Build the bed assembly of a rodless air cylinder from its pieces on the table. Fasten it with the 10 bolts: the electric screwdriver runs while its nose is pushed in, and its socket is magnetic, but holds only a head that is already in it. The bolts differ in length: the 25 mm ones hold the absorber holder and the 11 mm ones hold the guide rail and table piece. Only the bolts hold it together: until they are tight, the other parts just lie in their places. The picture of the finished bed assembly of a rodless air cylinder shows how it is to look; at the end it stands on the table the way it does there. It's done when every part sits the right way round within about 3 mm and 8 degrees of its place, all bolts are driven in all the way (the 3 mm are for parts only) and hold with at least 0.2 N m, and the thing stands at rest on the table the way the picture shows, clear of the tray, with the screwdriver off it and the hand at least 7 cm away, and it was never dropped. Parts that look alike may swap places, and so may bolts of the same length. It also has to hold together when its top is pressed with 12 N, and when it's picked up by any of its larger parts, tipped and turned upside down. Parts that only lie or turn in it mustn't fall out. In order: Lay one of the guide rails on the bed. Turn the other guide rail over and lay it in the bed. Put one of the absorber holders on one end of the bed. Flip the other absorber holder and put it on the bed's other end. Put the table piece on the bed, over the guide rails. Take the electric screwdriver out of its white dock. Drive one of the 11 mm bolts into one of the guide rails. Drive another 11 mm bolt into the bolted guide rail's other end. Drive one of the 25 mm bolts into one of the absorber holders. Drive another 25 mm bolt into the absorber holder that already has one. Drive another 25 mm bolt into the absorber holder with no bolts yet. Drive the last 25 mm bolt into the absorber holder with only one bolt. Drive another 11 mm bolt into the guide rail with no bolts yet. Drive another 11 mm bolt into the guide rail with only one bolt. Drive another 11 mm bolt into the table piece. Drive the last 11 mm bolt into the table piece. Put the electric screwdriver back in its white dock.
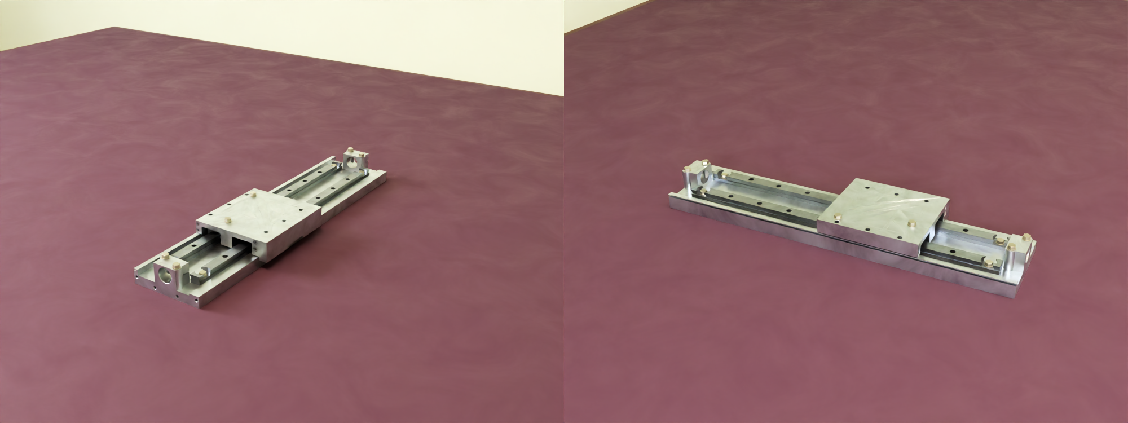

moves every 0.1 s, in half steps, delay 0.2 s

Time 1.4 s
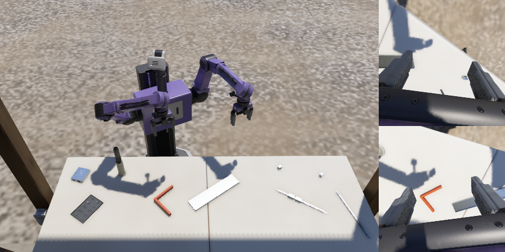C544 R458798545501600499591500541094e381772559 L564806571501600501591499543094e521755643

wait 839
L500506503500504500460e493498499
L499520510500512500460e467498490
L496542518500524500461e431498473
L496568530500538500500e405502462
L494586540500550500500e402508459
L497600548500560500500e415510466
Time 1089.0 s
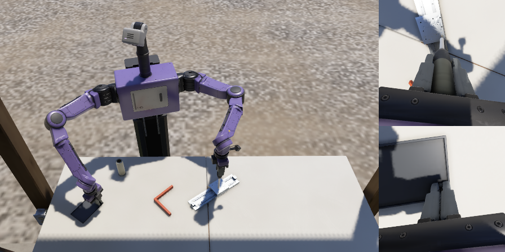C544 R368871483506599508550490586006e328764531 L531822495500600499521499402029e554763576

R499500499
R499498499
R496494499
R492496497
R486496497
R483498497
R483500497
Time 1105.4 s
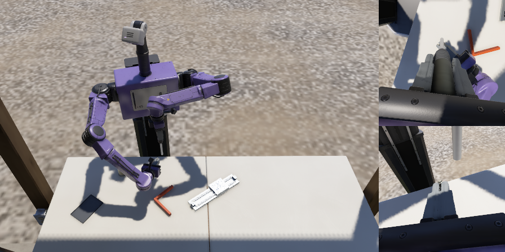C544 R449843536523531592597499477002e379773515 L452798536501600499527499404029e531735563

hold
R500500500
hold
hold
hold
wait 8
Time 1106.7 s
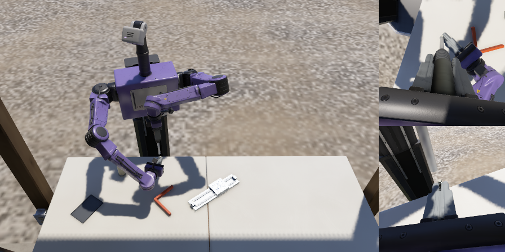C544 R451842537523528593597501476002e381774515 L450798537501600499527499404029e530735562

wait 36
L501502501
L501508501
L504514501500502500500e506516497
L504518501
L504520501
L503516500500502500500
L501512501
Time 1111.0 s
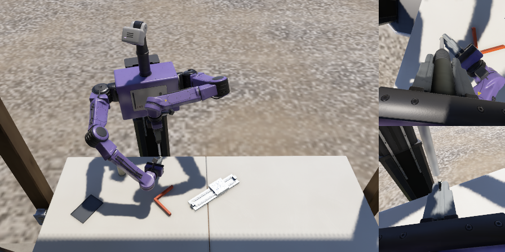C544 R451842537523528593597501476002e381774515 L451801537501600499526499404029e531737562

L501508501
L500506500
L500504500
L500504500
hold
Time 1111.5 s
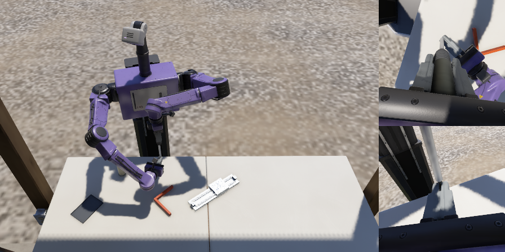C544 R451842537523528593597501476002e381774515 L451803537501600499526499403029e531738561

L500502500500502500500
L500502500500506500500
R500498500 L500502500500510500500
L500500500500512500500
hold
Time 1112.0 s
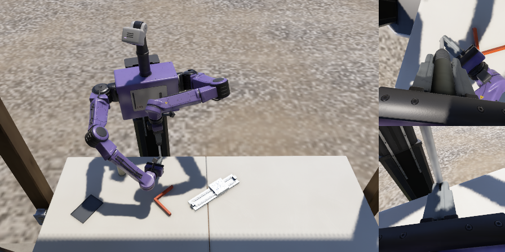C544 R451842537523528593597501476002e381774515 L451804537501600499523499403029e531739561

L499498501500506500500
hold
hold
hold
hold
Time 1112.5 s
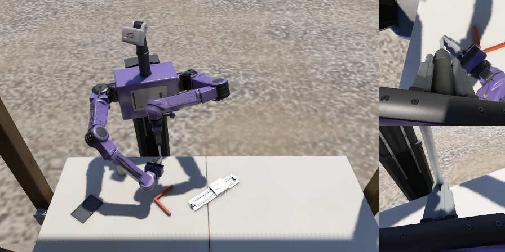C544 R451842537523528593597501476002e381774515 L451804537501600499519499402029e531739561

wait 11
R500500500500500500515
R500500500500500500507
hold
hold
hold
R497498489
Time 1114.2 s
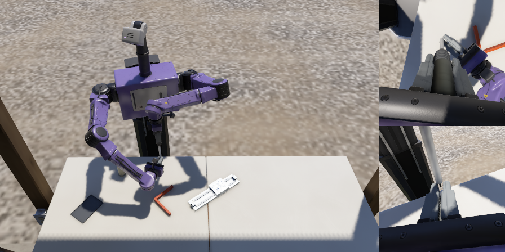C544 R451842537523528593597501476008e381774515 L451804537501600499519499402029e531739561

R491494469
R474490452492498494500 L511494497
R453490445479494484540 L527488490
R431492448463486475540e438454494 L558490479e544514524
R415494458449480466540 L589498467
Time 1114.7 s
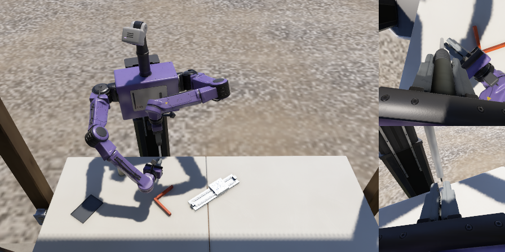C544 R448841531523531592597498477009e379773515 L452804536500600499519499402029e532739561

R404496463442474462510 L616508460
R401496466438470461500 L631512456e582540559
R397496465438464463500 L637514456
R395496463438460466500e394448530 L639516454
R395496463439456468500 L637516453
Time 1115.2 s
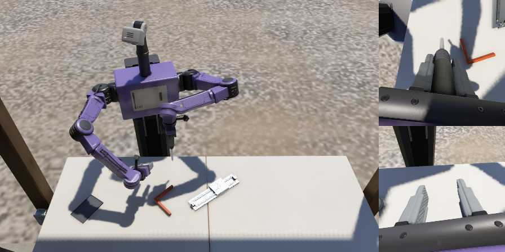C544 R429841523520559578595469500050e361760516 L474805529500600499519499402029e546746571

R395496463439454470500 L637516453
R397496462441450475500 L637514453e543534554
R397494465442448479500 L640514453
R395494463443446483500 L640516456
R394494462443444486500e403500569 L640516456
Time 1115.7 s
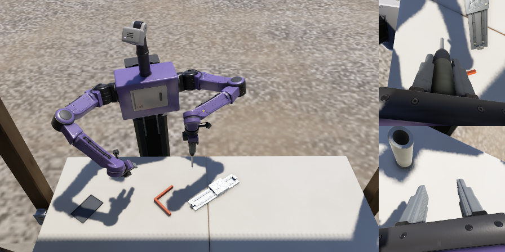C544 R408840515514584553580459544050e340753525 L501808519500600500519500402029e557753582

R394494459445442490500 L637520456
R394494459445440493500 L631522456
R397492462448440499500 L619536460e510530513
R400492465449442503500 L602552466
R414492470458450506500 L576560474
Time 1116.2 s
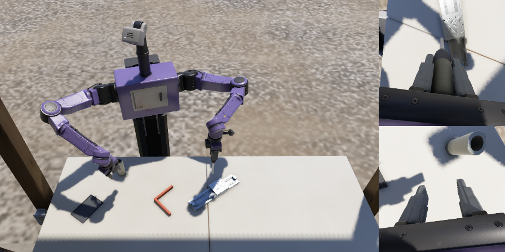C544 R387839507507598521552479583050e321754540 L528813510500600500519500402029e560758588

R432494475466460506500 L554556483
R455496483480474506500 L530538490
L514520494
hold
R497500500499500501500
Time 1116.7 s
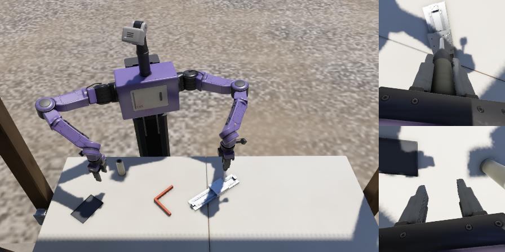C544 R374838502501600500528500596050e311760552 L540823507500600499519499402029e561762588

hold
hold
hold
hold
hold
hold
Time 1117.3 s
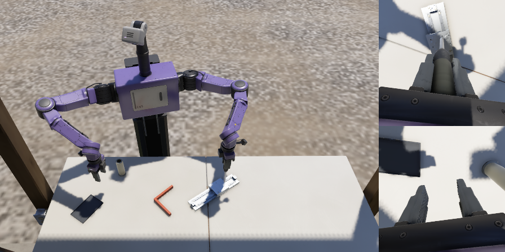C544 R374838502501600499528500596050e311761552 L540823507501600499519499402029e561763588

hold
hold
hold
hold
hold
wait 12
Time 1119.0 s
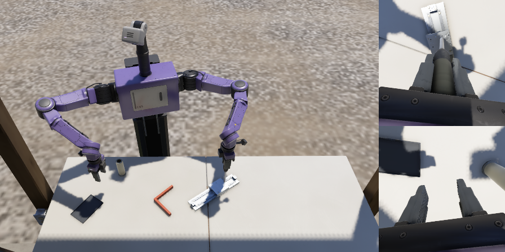C544 R374838502501600499528500596050e311761552 L540823507501600499519499402029e561763588

hold
hold
hold
hold
hold
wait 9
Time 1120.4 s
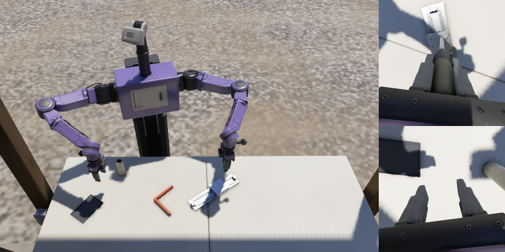C544 R374838502501600499528500596050e311761552 L540823507501600499519499402029e561763588

hold
hold
hold
hold
hold
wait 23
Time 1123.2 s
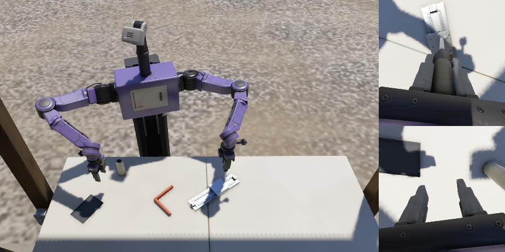C544 R374838502501600499528500596050e311761552 L540823507500600499519499402029e561763588

hold
hold
hold
hold
hold
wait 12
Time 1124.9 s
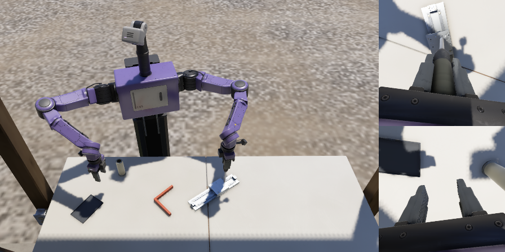C544 R374838502501600499528500596050e311761552 L540823507500600499519499402029e561763588

hold
hold
hold
hold
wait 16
L500502500
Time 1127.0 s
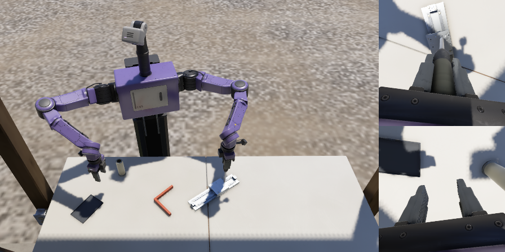C544 R374838502501600499528500596050e311761552 L540823507500600499519499402029e561763588

L500508500
L500514500
L500518500
L501518501
L501516501
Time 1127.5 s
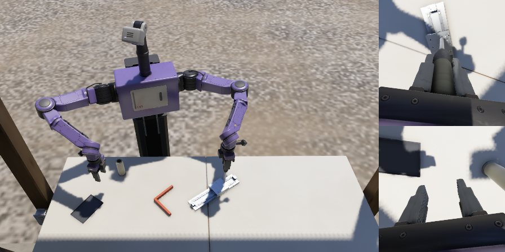C544 R374838502501600499528500596050e311761552 L540826507500600499519499402029e561763588

L501514501
L500510500
L500508500
L500504500
L500504500
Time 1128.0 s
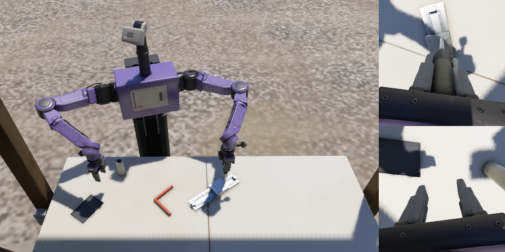C544 R374838502501600499528500596050e311761552 L540828507500600499519499402029e561764587

hold
L500502500
hold
hold
hold
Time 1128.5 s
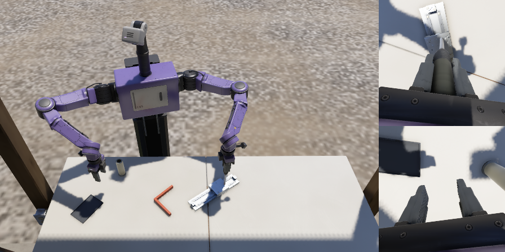C544 R374838502501600499528500596050e311761552 L540829507501600499519499402029e560764587

L499498501
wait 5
L500500500
L500506500
L500508500
L500510500
L499508501
L500512500
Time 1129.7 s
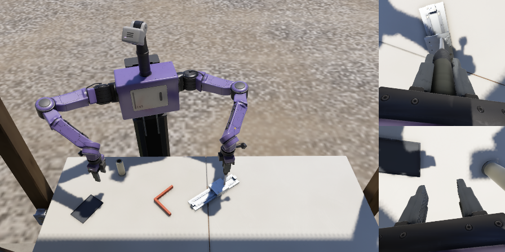C544 R374838502501600499528500596050e311760552 L540830507501600499519499402029e560765587

L500512500
L500512500
hold
hold
hold
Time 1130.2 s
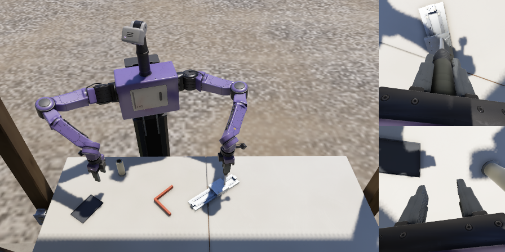C544 R374838502501600499528500596050e311760552 L540831507501600499519499402029e560765587

hold
hold
hold
L500510500
hold
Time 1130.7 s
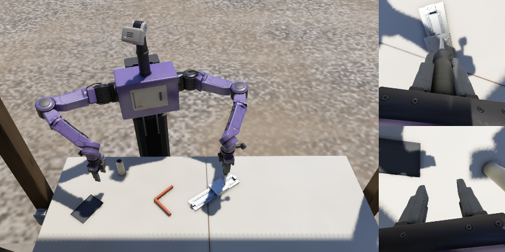C544 R374838502501600499528500596050e311761552 L540831507501600499519499402029e560765587

hold
L500510500500500503500
hold
hold
hold
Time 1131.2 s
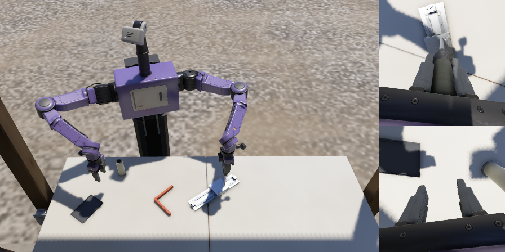C544 R374838502501600499528500596050e311761552 L540831507501600499519499402029e560765587

hold
hold
hold
hold
L500510500
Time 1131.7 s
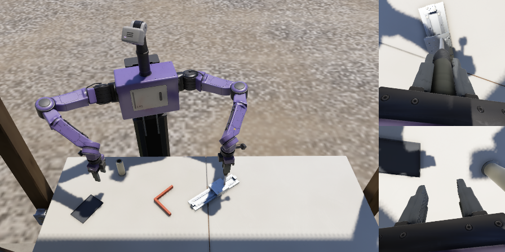C544 R374838502501600499528500596050e311761552 L540832507501600499519499402029e560765587

hold
hold
hold
hold
hold
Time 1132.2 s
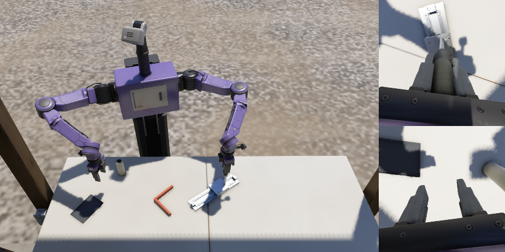C544 R374838502501600499528500596050e311761552 L540832507501600499519499402029e560765587

hold
hold
L500510500
hold
hold
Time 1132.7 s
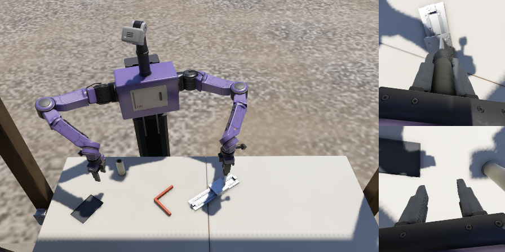C544 R374838502501600499528500596050e311761552 L540832507501600499519499402029e560765587

hold
hold
hold
hold
hold
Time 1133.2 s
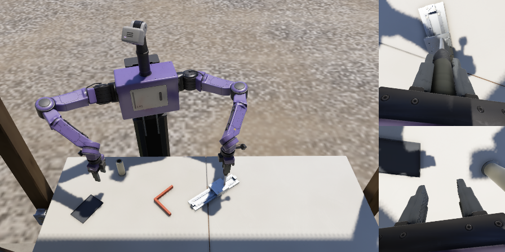C544 R374838502501600499528500596050e311761552 L540832507501600499519499402029e560765587

L500510500
hold
hold
hold
hold
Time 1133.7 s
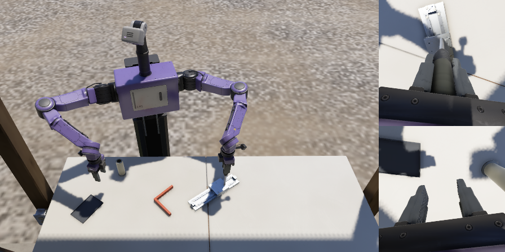C544 R374838502501600499528500596050e311761552 L540832507501600499519499402029e560765587

hold
hold
hold
hold
hold
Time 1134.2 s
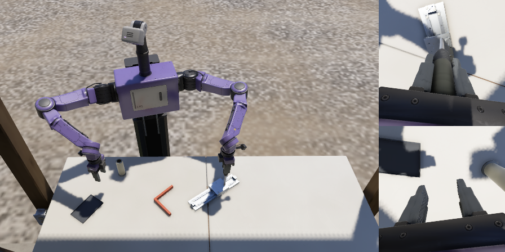C544 R374838502501600499528500596050e311761552 L540832507501600499520499402029e560765587

hold
hold
hold
hold
hold
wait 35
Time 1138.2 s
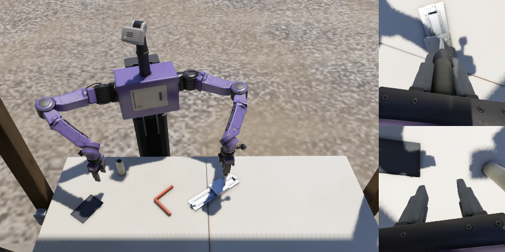C544 R374838502501600499528500596050e311761552 L540832507501600499519499402029e560765587

hold
hold
hold
hold
hold
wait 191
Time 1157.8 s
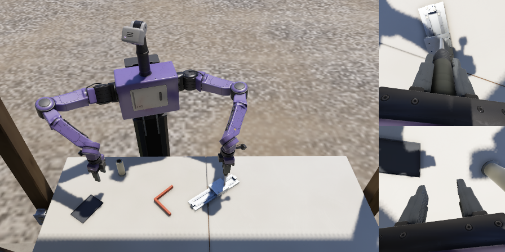C544 R374838502501600499528500596050e311761552 L540832507501600499519499402029e560765587

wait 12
L500504500
L500494500
L500478500e501500504
L500458500
L493434501
L477410506500498500500
L452410511
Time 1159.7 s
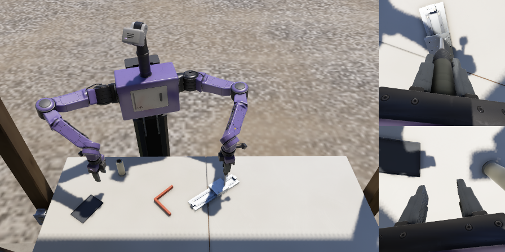C544 R374838502501600500528500596050e311762553 L540827506500600499519499402029e561764588

L415428517500496500500e494470492
L384450523500494500500
L366466527500494500500
L357474530500492500500
L354474530501492501500e474474458
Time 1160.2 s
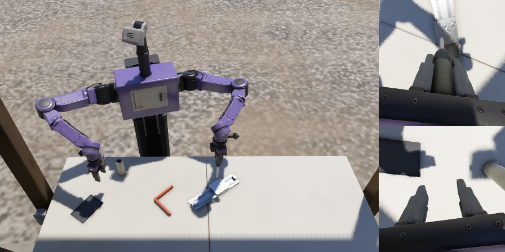C544 R374838502501600500528500596050e311761552 L524814510500600499522499402029e559758586

Re499504501 L354476530501492501500
L356474529501492501500
L357476530500494500500
L354472530500494500500
L354472530500494500500e435458438
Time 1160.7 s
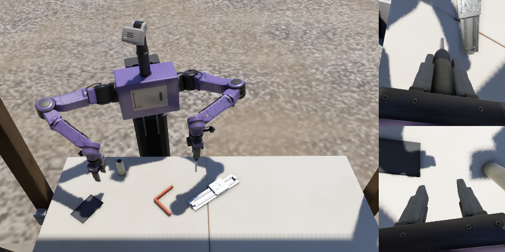C544 R374838502501600500528500596050e311761553 L495809515500600499527499404029e553752577

L354472530500492500500
L356474529499492501500
L357474527499492501500e414460439
L357474527499492501500
L360476527
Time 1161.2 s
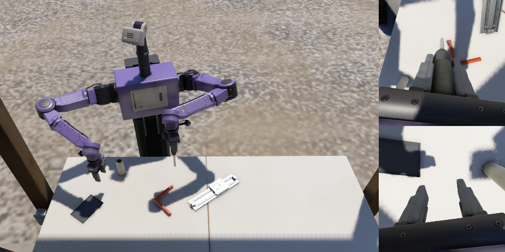C544 R374838502501600500528500596050e311761553 L466804521501600499532499405029e538743564

L374478524500494503500e405470459
L398482520
L426484514500496503500
hold
L483494503
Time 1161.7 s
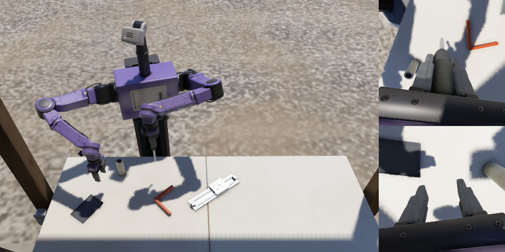C544 R374838502501600500528500596050e311761553 L442800526500600499536499407029e521737556

hold
hold
hold
hold
B500500498
R493500504 L496498501 B500500489
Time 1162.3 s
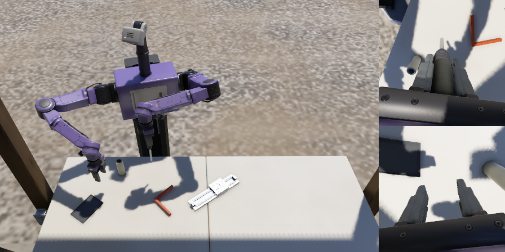C544 R374838502501600499528500596050e311761553 L440799526500600499536499407029e519736556

R480500511500504500500 L484498499500504500500 B500500474
R458500523500510500500 L465498499501510499500e469506486 B500500458
R439500533500514500500 L449498500500516497500 B500500444
R435500540500516500500 L442498504499516499500 B500500433
R441500543500516500500 L446498506497516500500 B500500425
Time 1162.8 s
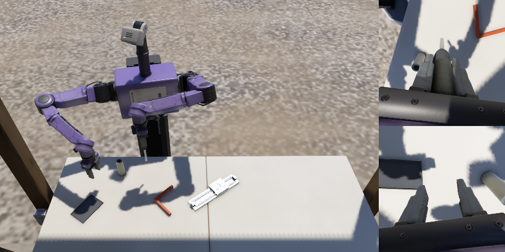C544 R358838511501600499541500591050e302765572 L427800525500600500523500403029e508737546

R455500540500514500500 L459496507499512501500 B500500422
R472500531500510500500 L473498507500510500500 B500500422
R486500520e503512528 L486498506 B500500425
R499500504 L497498500500502500500 B500500431
R507500490501498501500 L510498496499498501500e510506496 B500500441
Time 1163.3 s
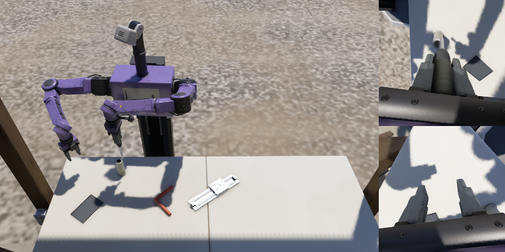C544 R325838543501600499570500571050e296775621 L395799533500600499488499401029e478737529

R518498473501494501500 L521498490500494503500 B500500454
R528498458501490501500 L535498484501488501500 B500500469
R537498443500486500500 L545498477501486501500 B500500485
R541498436500484500500 L551500474501484499500
R539498441500484500500 L548500477500484500500
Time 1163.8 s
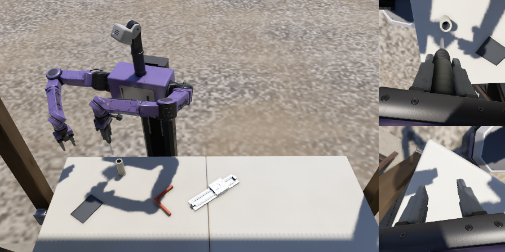C544 R317838554501600499577500564050e295769633 L386799537499600499478499403029e469737521

R531498455499486501500 L537498483500488500500
R520500472 L523496491500492500500
R510500487 L511498497
L506498500
hold
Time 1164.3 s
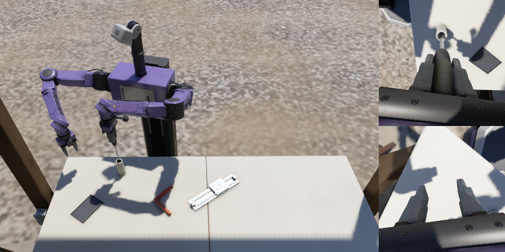C544 R323838545500600499572501570050e294762620 L393799533499600499486499401029e476736520

hold
hold
L500498500
hold
hold
hold
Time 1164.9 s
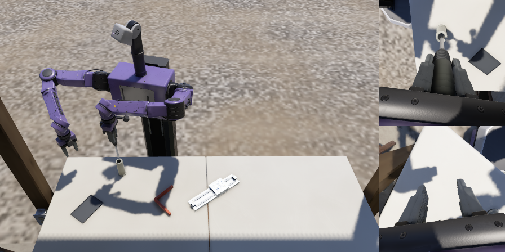C544 R324838545500600499572501570050e294762620 L393799533500600499486499401029e476736520

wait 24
L501504501
L500514503
L500522503
L499526504
L500522503
hold
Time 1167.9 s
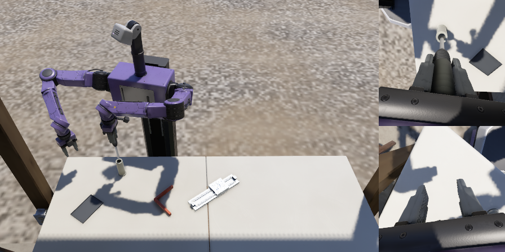C544 R324838545500600499572501570050e294762620 L393802533500600499486499401029e476737520

hold
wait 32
L500500500
L497514500
L494530500
L494554500e487532490
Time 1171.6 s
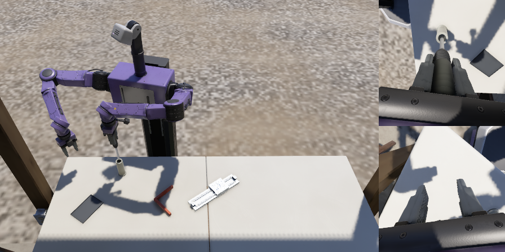C544 R324838545500600499572501570050e294762620 L393804534500600499486499401029e476738520

L496572501
L497588500
L499596501e486554486
L500596500
L500594500
